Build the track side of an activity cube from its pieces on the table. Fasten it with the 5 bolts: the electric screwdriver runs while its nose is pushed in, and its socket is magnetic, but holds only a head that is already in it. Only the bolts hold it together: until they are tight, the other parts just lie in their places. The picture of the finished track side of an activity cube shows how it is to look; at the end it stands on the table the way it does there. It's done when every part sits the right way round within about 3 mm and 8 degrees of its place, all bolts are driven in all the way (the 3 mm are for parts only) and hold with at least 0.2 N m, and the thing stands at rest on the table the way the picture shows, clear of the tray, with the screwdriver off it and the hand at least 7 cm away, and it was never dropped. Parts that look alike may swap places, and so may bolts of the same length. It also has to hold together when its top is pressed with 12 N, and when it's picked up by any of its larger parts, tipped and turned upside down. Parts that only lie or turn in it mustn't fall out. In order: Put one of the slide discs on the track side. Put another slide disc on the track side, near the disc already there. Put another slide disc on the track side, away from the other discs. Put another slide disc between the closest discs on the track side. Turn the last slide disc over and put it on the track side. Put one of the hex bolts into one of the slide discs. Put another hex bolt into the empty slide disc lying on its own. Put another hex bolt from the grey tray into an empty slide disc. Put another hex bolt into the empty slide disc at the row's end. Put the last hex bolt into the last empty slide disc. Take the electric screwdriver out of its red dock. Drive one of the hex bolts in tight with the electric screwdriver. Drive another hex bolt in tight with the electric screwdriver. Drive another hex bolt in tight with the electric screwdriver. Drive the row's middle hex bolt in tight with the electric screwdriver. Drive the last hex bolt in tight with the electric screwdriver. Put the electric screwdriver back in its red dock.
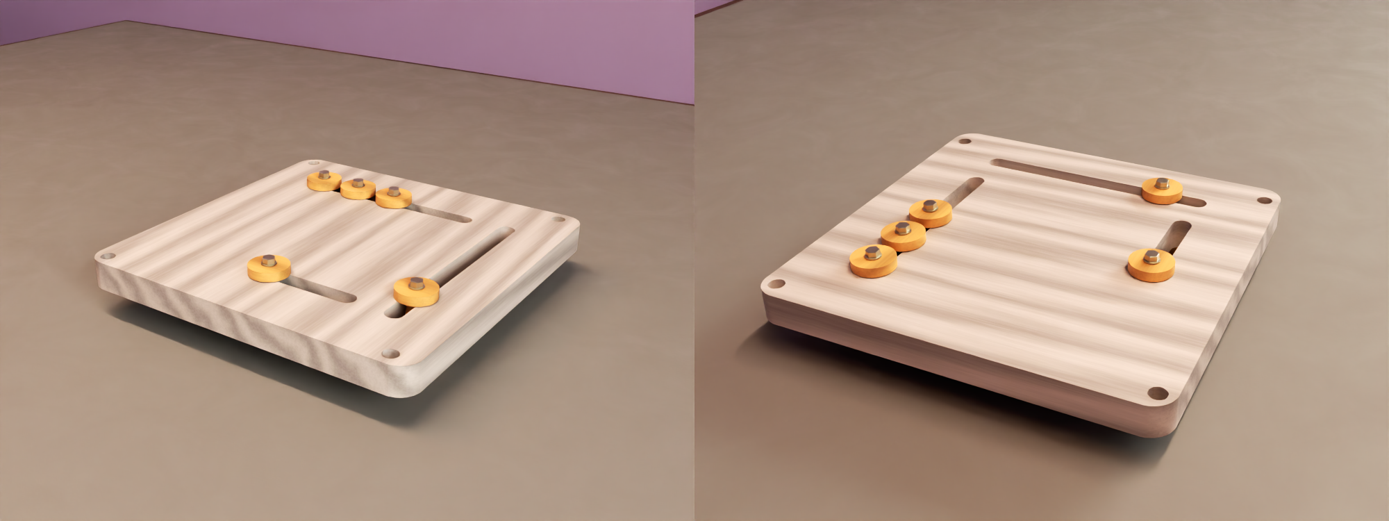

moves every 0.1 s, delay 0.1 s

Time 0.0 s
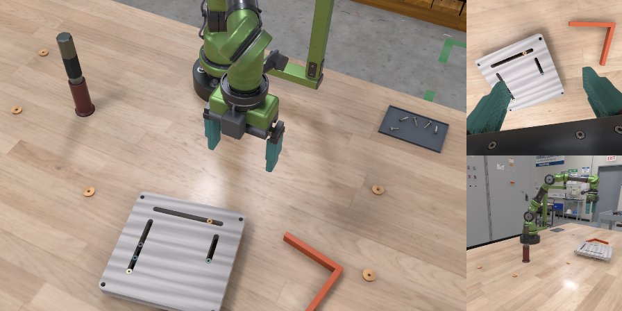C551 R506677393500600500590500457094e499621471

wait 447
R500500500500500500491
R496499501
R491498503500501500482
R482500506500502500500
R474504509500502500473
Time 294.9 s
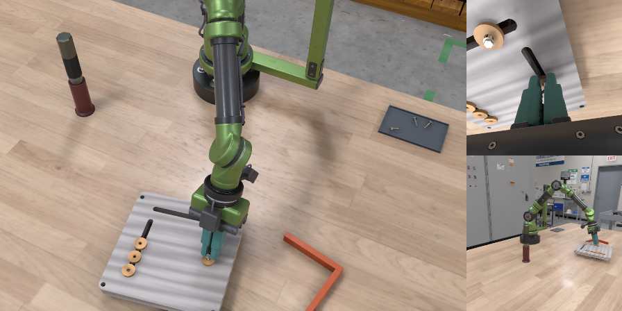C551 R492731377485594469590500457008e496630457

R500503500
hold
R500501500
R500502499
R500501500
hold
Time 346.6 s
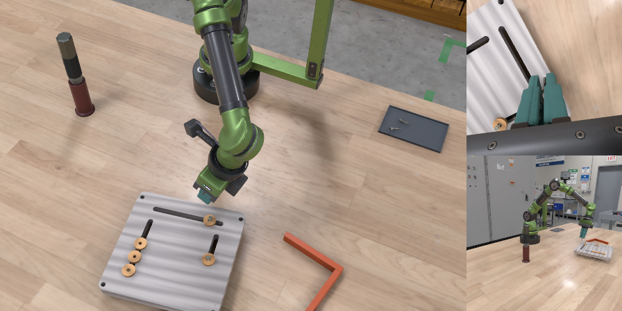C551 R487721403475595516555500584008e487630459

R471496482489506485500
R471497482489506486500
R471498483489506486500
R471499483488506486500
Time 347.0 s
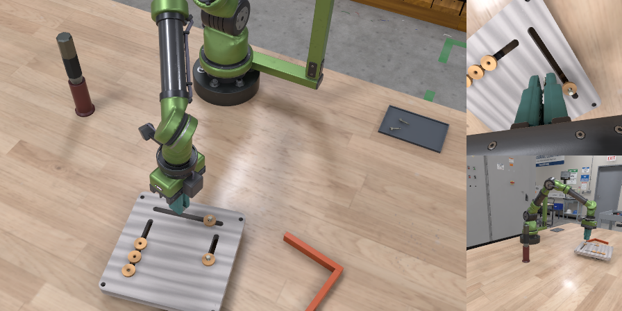C551 R475720395497600502562500578008e475629464

R470501484488506486500
R471505485488505487500
R474509486489505488500
R478511488491504491500
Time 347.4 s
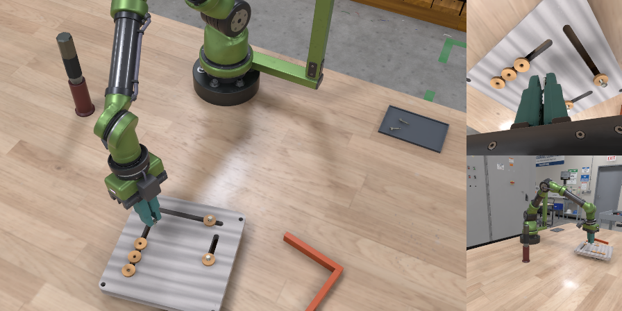C551 R462721388517597484568500573008e463632467

R484512492493503493500
R490511495495502496500
R495508498
R499505499
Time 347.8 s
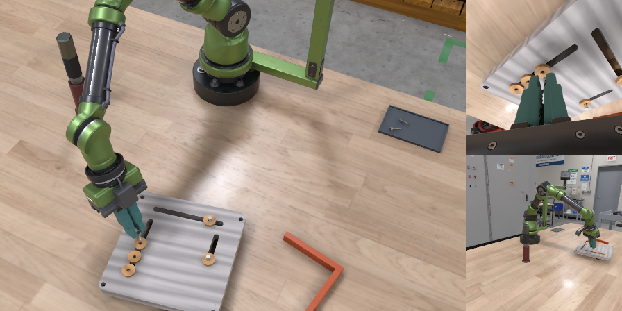C551 R456725385525593474571500570008e454638468

hold
hold
hold
R500500500500500499500
hold
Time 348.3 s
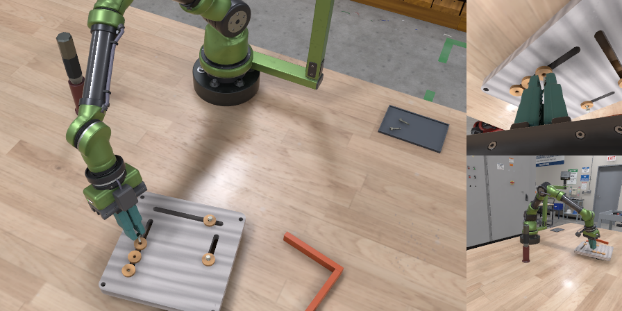C551 R456726384525593475571500570008e454638468

hold
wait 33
R500502500501500501500
R500503501
R500503500
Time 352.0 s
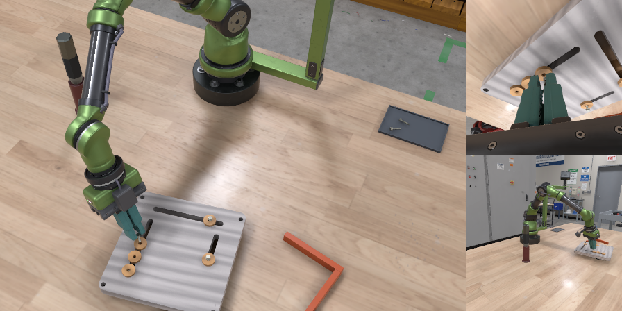C551 R456727384525594475571500570008e453639468

R500503500
R500503500
hold
R500502500
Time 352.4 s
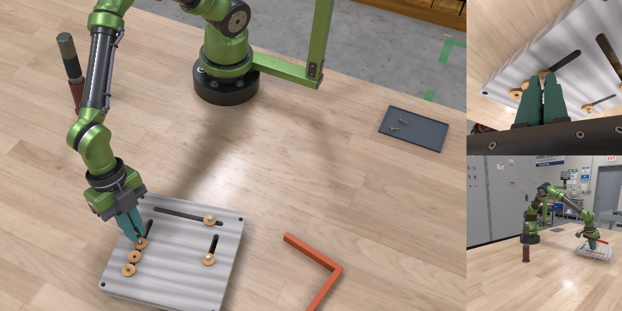C551 R456728385525594475571500570008e453639467

R500502500
R500502500
R500502500
R500502500
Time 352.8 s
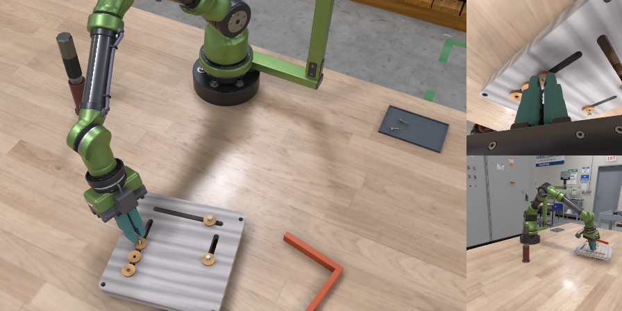C551 R456729384525594475571500570008e453639467

R500502500
hold
R500500500
hold
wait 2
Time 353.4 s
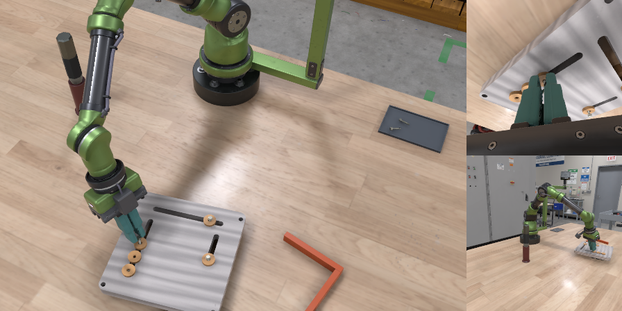C551 R456729384525594475571500570008e453639467

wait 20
R501501500
R501502500
hold
hold
hold
R499501500
hold
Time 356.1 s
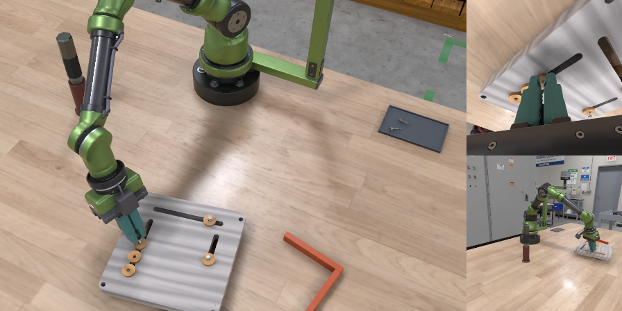C551 R456730385525594475571500570008e453640467

R499502500
R500502499
hold
R501501500
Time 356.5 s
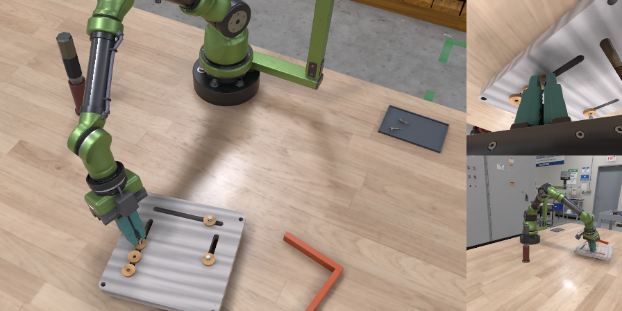C551 R456730384525594475571499570008e453640466

hold
hold
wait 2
Re504498499
hold
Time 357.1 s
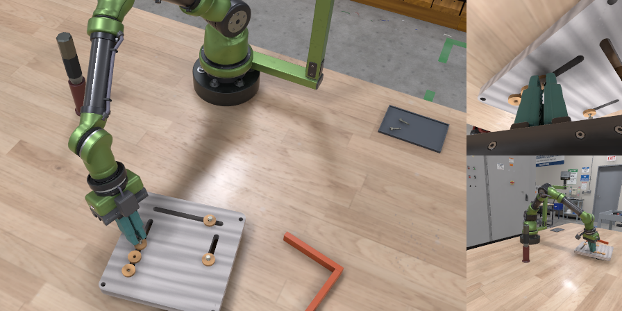C551 R456731384525594475571500570008e453640466

hold
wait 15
R500501500
R500503500
hold
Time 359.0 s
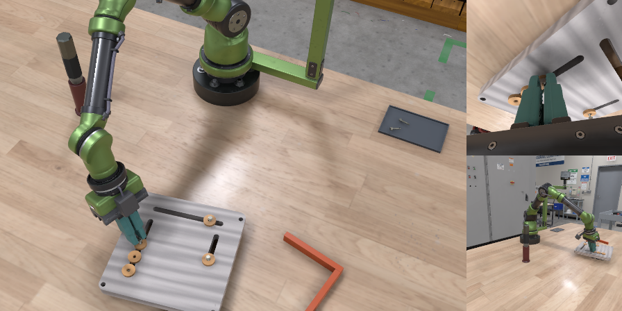C551 R456731384525594475571500570008e454640466

R500502500
hold
R499502501
hold
R500501500
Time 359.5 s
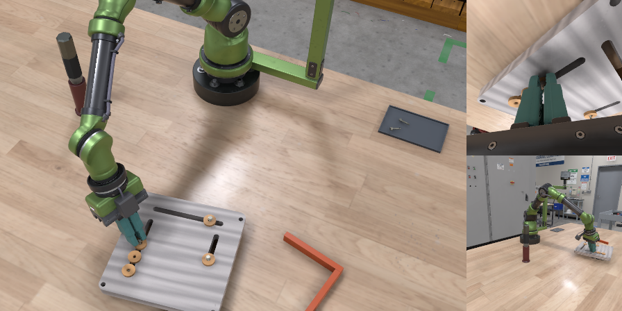C551 R456732384525594475571500570008e453640466

hold
R501501500
R501501501
R500501501
hold
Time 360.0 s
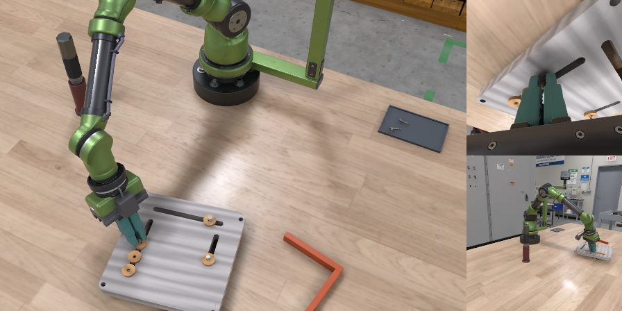C551 R456732384525594475571500570008e453640466

hold
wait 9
Re504499497
hold
hold
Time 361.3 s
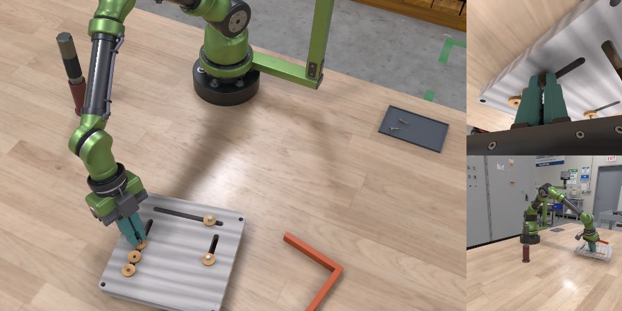C551 R456732384525593475571500570008e454640466

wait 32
R500501500501500500515
R500501500501500500510
hold
hold
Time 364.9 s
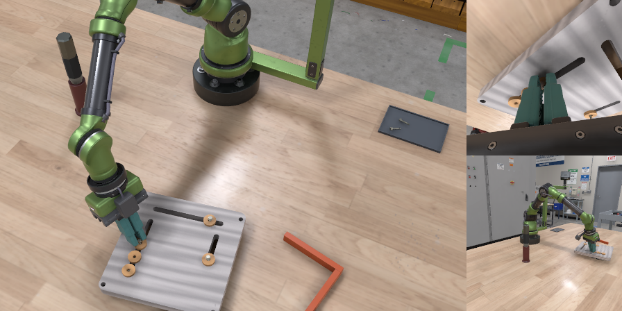C551 R456732384525594475572499570008e454640465

hold
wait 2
R500500500
hold
hold
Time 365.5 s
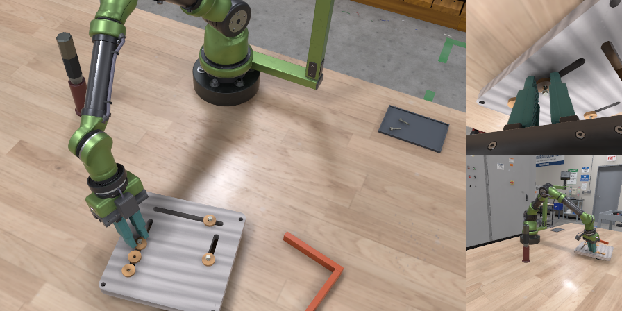C551 R456732385525594476571499570018e454640465

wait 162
R500499500
R500496501
R501493502500498500500
R505489505500495501500
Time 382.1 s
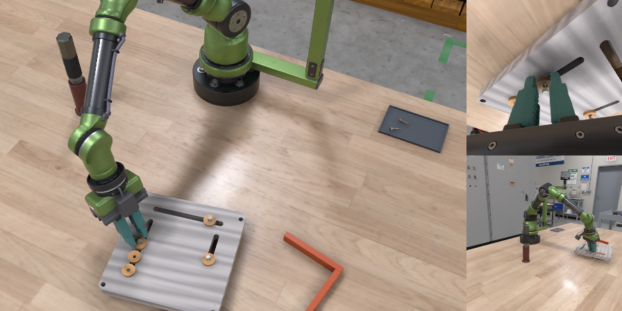C551 R456731385525594476571499570018e454639465

R510486508500493501500
R516484512501489501500
R521485515501485501500
R526489517501483501500
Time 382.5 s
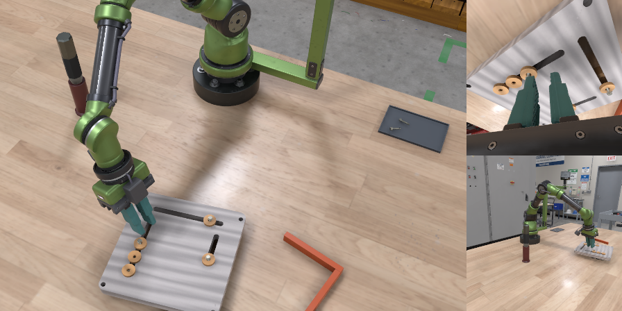C551 R461725389527594480561500579018e456635468

R528493518501482501500
R529496517501481502500
R529498517501481502500
R529498518501481502500
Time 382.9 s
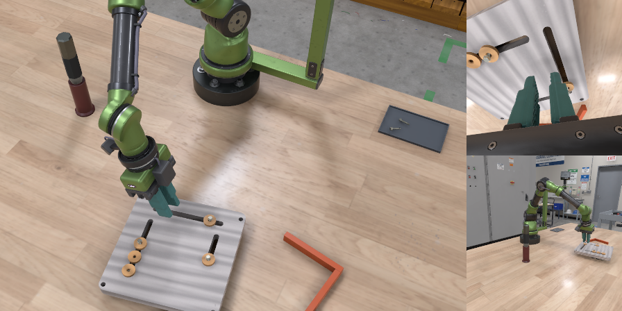C551 R473722396528595488537500593018e460631472

R528498518501481502500
R528498518501481502500
R527499518501481501505
R528500518500482501500
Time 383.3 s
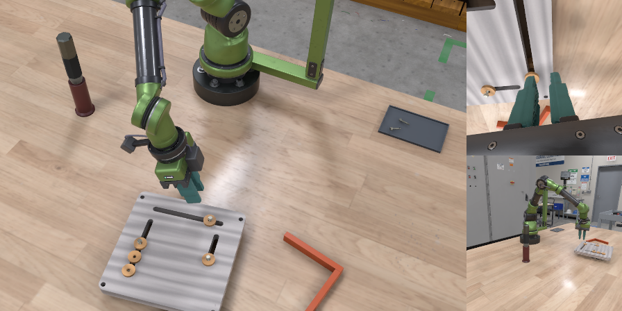C551 R485721404528596497510500600018e464628473

R529500518500482502500
R529500517500481502500
R529501516500481502504
R528500516500481502497
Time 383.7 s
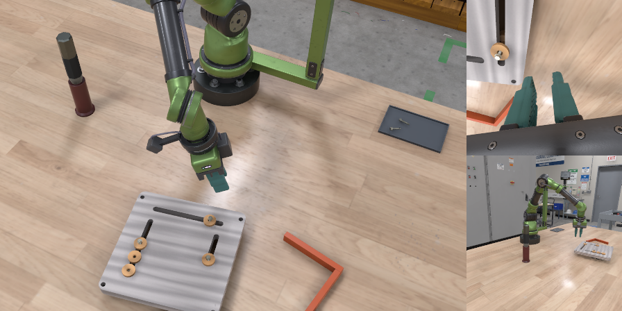C551 R497721412525597504482500598023e468625474

R528499516500481502500
R528499516500482502500
R528500516499482502500
R529501517499481501500
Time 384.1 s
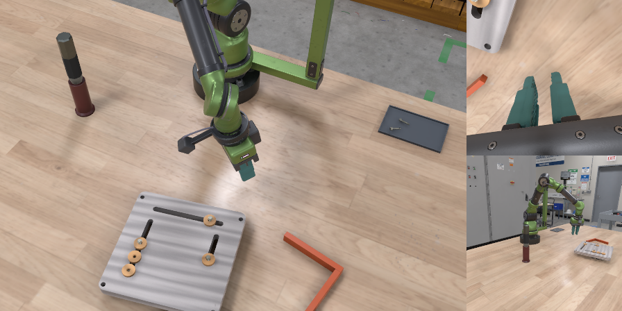C551 R509721419519598510456499590020e472624474

R528501517499481501500
R528502517499481501500
R528502517499482501504
R528502517499482501500
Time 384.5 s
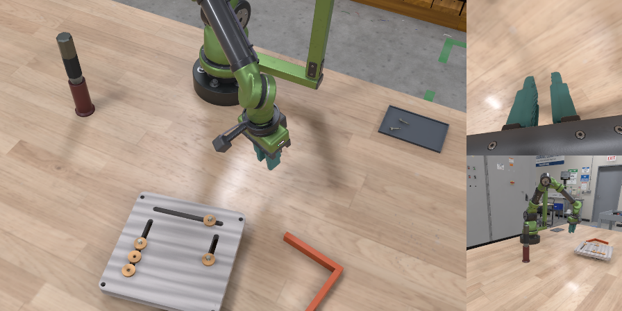C551 R522722427514598513432500573020e477622473

R528502517499481501500
R528502517498481501500
R529502516498482501500
R529502516498482501500
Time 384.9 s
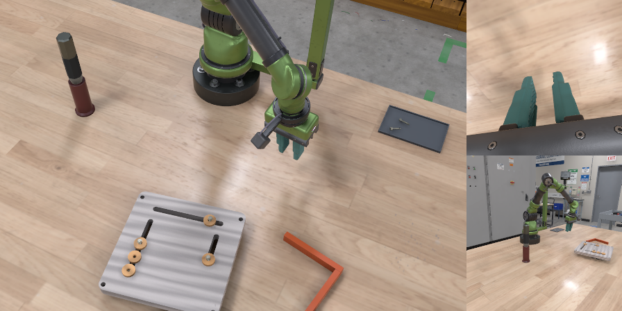C551 R534723434508599514415500552024e482622471

R529502517499481501500
R529502518498481501500
R529502517498482500503
R529502516498482500500
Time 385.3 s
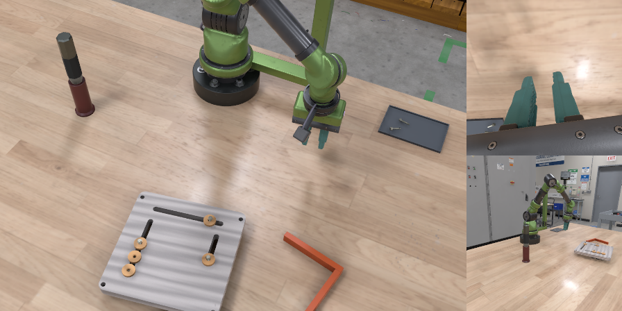C551 R546724442503599513403500526024e488623467

R529502515498481500500
R529504516498481500495
R528505516498481500500
R528504516498482500500
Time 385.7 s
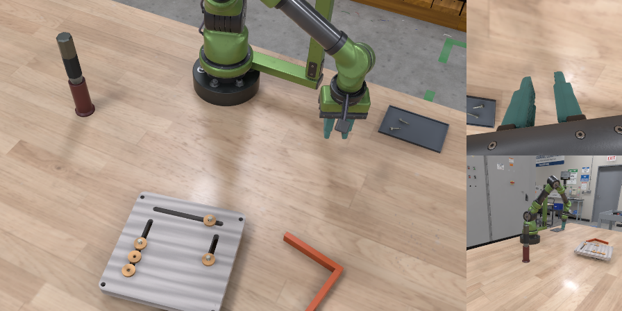C551 R559725449499599510400500498027e496625463

R529503517499482499506
R529503517499481499500
R528503516498481499500
R528504516498482499500
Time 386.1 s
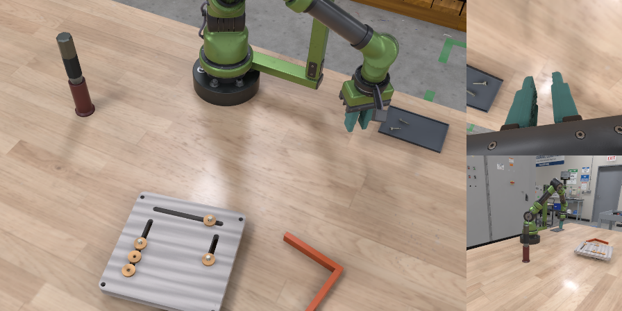C551 R571726456497600507405500470022e505629460

R528505517498482499500
R529506517498481499500
R529507517498481498500
R529507517499482498500
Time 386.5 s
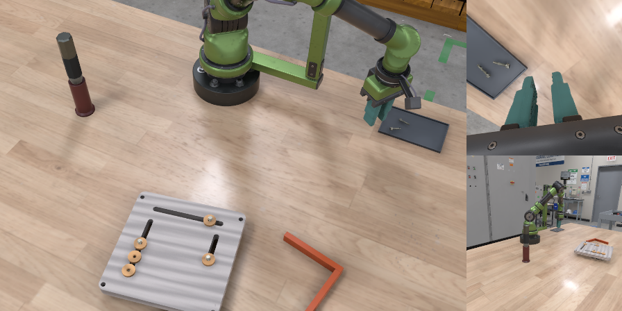C551 R583729464497600503417499445022e516633458

R529507517499482498500
R529509516498482498500
R527511515498483498500
R522512513499485499500e521516498
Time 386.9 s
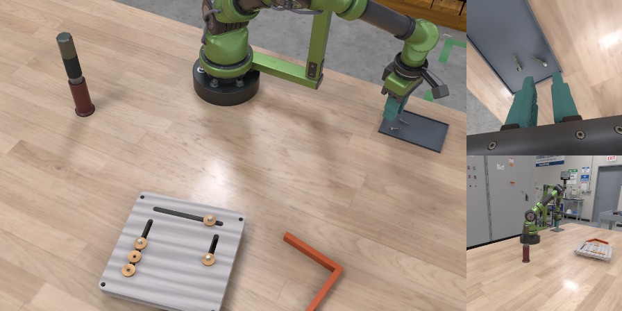C551 R596732471499600501434500425022e527638458

R517512510500488499500e516517494
R511510506500493499500e510515494
R507507503499496499500
hold
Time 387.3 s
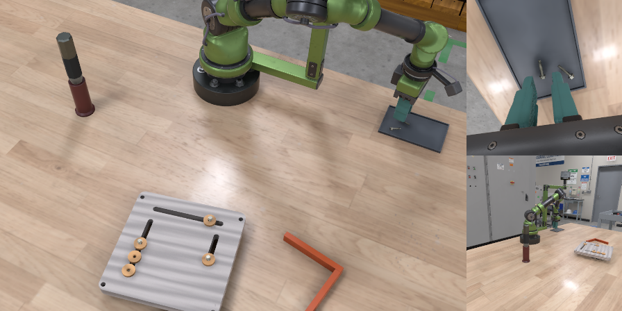C551 R602737475500600500446500416022e535645456

hold
hold
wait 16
R500501500500500500493e500505496
R501503500
